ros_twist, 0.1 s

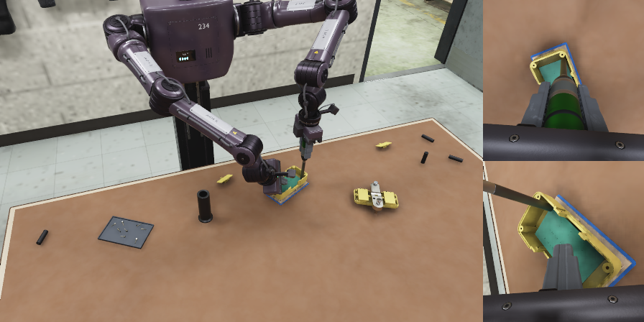R 474 206 814, -35 61 -71, 78 -22 -58, 0. L 459 282 917, -1 0 -100, 100 0 -1, 29. Base. Camera 1356 -212 1736, -73 22 -65, 30 95 -1

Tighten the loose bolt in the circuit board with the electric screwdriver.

right_twist: {linear: {x: 0.000, y: 0.000, z: 0.000}, angular: {x: 0.00, y: 0.00, z: 0.00}}
right_gripper: {position: 0.000}
left_twist: {linear: {x: -0.001, y: 0.000, z: -0.015}, angular: {x: 0.00, y: 0.00, z: 0.00}}
left_gripper: {position: 0.000}
cmd_vel: {linear: {x: 0.000, y: 0.000}, angular: {z: 0.00}}
